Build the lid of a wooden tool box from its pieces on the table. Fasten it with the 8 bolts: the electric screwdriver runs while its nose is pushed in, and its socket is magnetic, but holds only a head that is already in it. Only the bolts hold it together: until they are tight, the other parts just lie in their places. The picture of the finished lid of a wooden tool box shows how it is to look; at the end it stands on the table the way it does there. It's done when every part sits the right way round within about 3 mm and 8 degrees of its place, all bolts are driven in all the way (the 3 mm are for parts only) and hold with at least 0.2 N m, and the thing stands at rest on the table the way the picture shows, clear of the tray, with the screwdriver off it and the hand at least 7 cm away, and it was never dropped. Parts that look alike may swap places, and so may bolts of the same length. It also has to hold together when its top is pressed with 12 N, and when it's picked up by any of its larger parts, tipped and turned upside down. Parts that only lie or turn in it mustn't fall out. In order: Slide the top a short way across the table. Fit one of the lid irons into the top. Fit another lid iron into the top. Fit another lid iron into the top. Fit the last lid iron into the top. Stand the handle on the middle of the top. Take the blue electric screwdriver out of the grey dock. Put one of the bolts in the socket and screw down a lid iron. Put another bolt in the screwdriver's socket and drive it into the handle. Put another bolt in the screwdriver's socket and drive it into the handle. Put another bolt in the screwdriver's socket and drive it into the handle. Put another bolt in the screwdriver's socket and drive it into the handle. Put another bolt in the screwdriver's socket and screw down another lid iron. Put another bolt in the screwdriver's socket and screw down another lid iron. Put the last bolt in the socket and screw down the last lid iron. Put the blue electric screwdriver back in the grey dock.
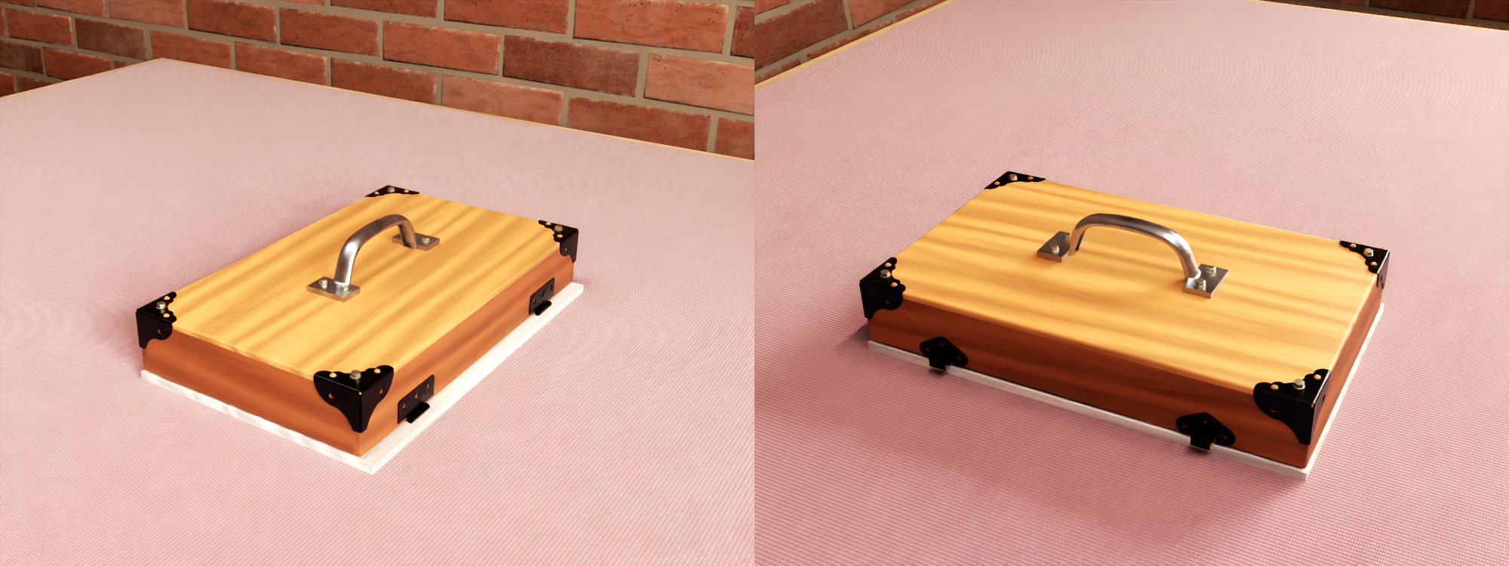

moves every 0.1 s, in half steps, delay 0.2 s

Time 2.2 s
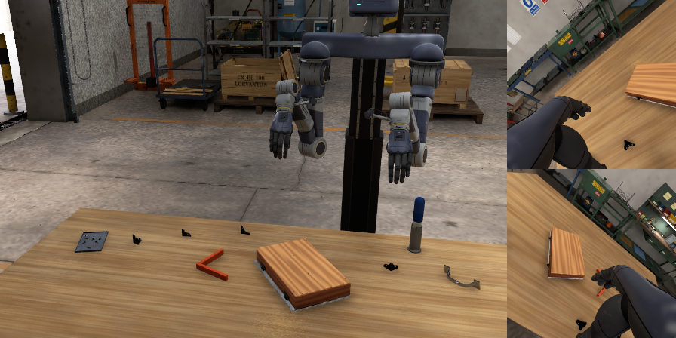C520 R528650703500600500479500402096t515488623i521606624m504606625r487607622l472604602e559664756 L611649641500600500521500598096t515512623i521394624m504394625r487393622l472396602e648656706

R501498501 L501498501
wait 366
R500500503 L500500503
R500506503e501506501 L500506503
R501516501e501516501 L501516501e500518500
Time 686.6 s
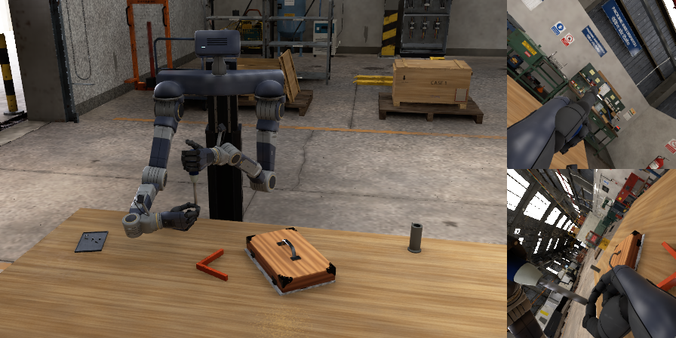C520 R448690670571483568570503428000t518539606i519551608m507545562r490543556l478542551e399687730 L431641669402492483482517597000t564404579i521460576m505462575r489465574l471454576e508701755

hold
L500492503
L500484503
L500474503
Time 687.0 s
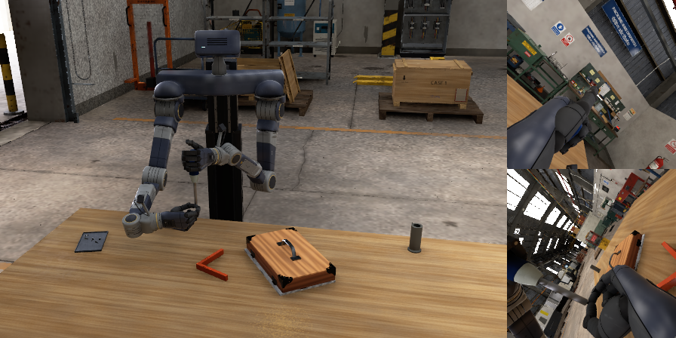C520 R448690670571483568570503428000t517539606i519551608m507545562r490543556l478542551e399687730 L431641669402492483482517597000t564404579i521460576m505462575r489465574l471454576e508701754

Rt501504498 L500474503
Rt501504498 L502484504
hold
hold
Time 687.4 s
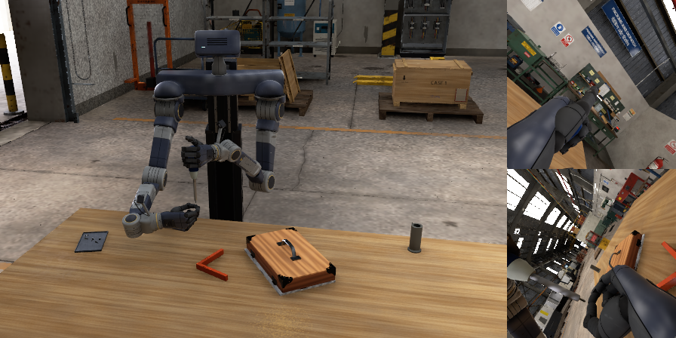C520 R448690670571483568570503428000t517540606i519550607m507545562r490543556l478542551e399687730 L431637669402492483482518597000t564404579i521460576m505462575r489465574l471454576e507700752

hold
L500498503
hold
hold
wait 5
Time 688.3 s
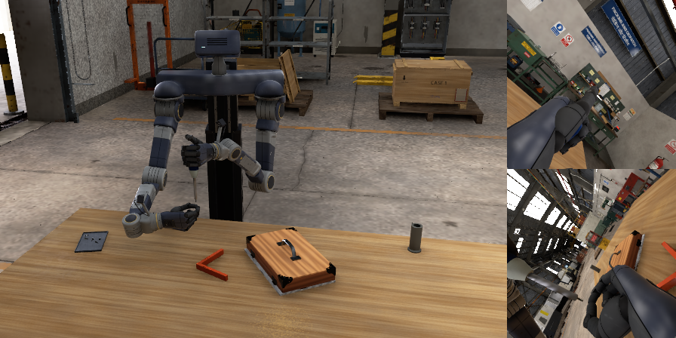C520 R448690670571483568570503428000t517540606i519550607m507545562r490543556l478542551e399687730 L431637669402492483482517597000t564404579i521460576m505462575r489465574l471454576e506700752

hold
hold
hold
hold
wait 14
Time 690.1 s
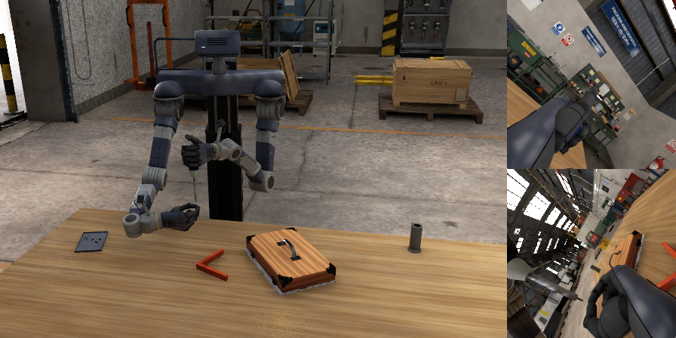C520 R448690670571483568570503428000t517540606i519550607m507545562r490543556l478542551e399687730 L431637669402492483482517597000t564404579i521460576m505462575r489465574l471454576e506700752

hold
hold
hold
hold
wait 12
